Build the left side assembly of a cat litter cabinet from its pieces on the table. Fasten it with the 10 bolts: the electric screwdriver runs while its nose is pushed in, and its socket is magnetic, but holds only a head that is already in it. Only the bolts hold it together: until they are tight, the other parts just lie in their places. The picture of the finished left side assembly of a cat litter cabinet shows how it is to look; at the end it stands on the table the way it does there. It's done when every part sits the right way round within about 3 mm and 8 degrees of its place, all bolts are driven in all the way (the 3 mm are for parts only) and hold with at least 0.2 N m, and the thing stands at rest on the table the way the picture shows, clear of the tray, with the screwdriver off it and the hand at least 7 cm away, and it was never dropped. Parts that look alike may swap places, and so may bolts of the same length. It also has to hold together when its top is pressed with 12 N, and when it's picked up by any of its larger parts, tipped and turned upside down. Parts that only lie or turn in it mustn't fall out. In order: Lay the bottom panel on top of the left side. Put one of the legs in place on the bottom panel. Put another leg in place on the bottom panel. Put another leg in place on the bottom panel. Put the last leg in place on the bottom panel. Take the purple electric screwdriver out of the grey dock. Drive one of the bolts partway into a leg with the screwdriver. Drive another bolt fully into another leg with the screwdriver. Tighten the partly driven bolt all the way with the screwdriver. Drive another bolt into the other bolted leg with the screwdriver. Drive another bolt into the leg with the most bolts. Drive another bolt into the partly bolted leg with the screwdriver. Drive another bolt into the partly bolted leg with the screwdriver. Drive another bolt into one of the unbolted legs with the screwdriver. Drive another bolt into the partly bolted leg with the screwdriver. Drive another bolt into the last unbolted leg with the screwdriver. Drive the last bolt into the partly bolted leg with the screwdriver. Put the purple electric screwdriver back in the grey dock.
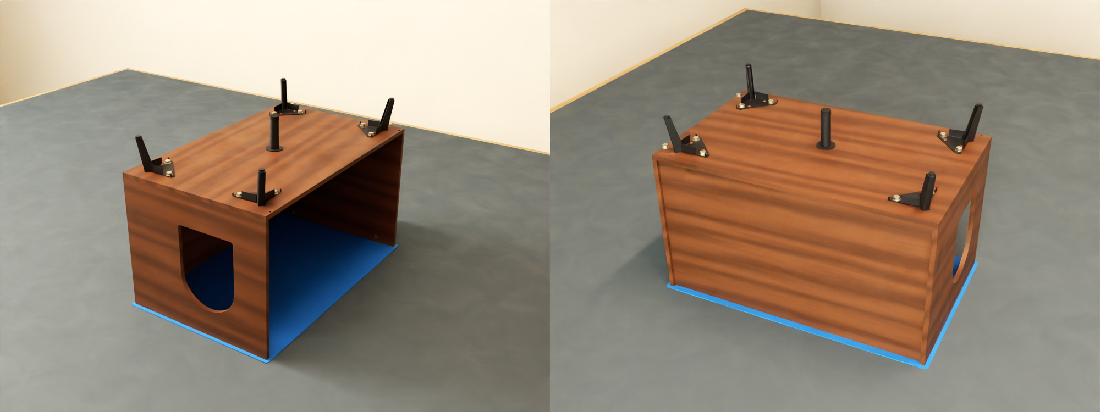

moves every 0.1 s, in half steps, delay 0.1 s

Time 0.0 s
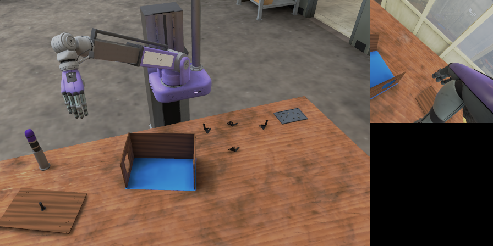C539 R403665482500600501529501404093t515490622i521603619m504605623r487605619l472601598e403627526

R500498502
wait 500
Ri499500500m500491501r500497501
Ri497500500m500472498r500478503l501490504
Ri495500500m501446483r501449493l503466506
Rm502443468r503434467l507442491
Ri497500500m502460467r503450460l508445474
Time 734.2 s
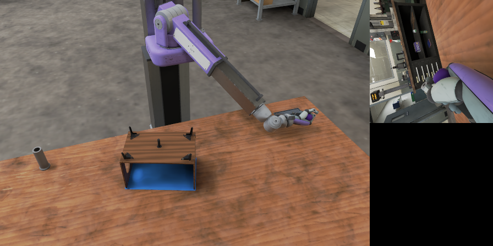C539 R652726549565454561571566475000t536565602i519531573m505529574r492526569l480527569e582720544

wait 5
Rm500499499
hold
hold
R494492504494502500500
R494482508484504499500
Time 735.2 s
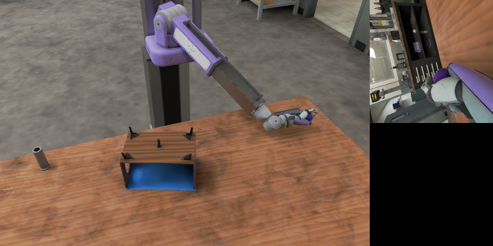C539 R652726549565455561571566475000t536565602i519531573m505528574r492526569l480527569e582720544

R496484506478510505500m500500498
R500496500477516515500
R504506498479518523500
R506510498479520525500
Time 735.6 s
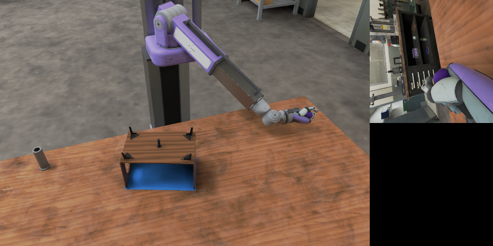C539 R653725550574470561561567458000t536565602i519531574m505529574r492526569l480527569e580713549

R506508498479520525500
R504506498477520525500
R502508498479518525500
R502510496479518525500t498504498
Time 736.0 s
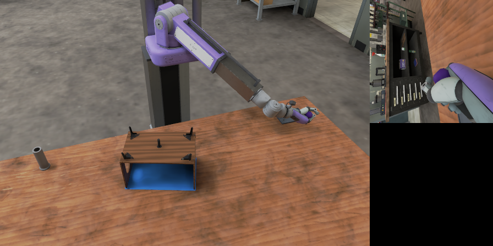C539 R654729549585493553542569442000t536565602i519531574m505529574r492526569l480527569e581705556

R502506496483516521500
hold
R498498502
R494498502m500501499
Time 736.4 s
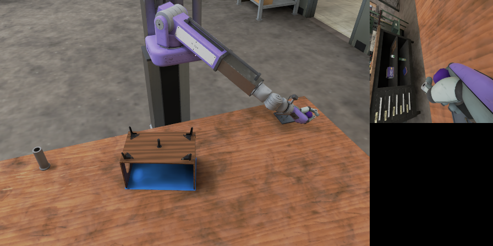C539 R655730548588505547532568434000t536565602i519531574m505529574r492526569l480527569e582702560

R494498504
hold
R498500504500500502500
R500504500504502504500
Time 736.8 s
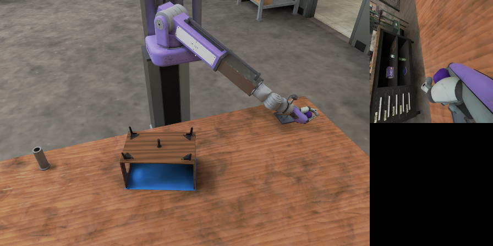C539 R655731548588505548531569434000t536565602i519531574m505529574r492526569l480527569e582701560

R500508498506502504500
R500510498508502506500
R500508498506502506500
R498502500m500500499
